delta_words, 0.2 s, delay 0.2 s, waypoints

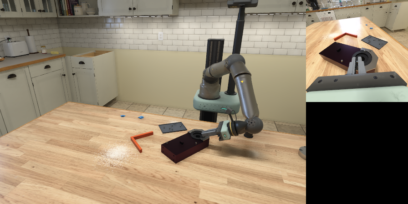R 247 532 864, -83 41 38, 42 0 91, 6. Base. Camera 608, -1 38 92, 100 2 0

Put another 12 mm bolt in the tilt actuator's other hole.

R left 2 down 6 tipaway 0 close 6 B500500500
